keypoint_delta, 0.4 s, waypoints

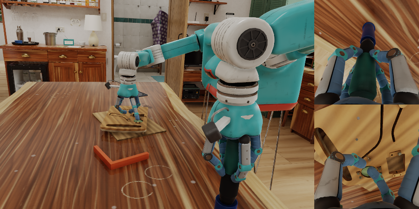R -104 346 956, 0 100 0, 88 0 48, 8, tips 0 -10 111, 96 0 108, 0 11 111, -96 0 108. L 138 229 374, 9 100 4, -99 9 -14, 19, tips 0 15 121, 18 0 123, 0 -17 123, -16 0 122. Base. Camera 1166, 1 30 95, 100 -5 0

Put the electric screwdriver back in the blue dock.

R500500500496500498504500502t500500500i501500500m500500500r500500501 L500500500495500498506499500t500504500i504500500m500497500r497500500 B500500500
